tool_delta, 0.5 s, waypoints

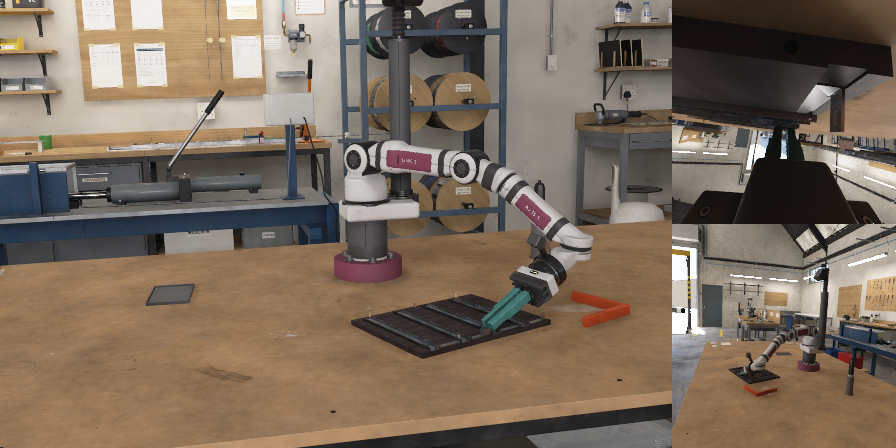R 274 420 1258, -77 47 -44, 51 4 -86, 6. Camera 447, -1 18 98, 100 3 0

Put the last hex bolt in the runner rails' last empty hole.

R503500501500500500494
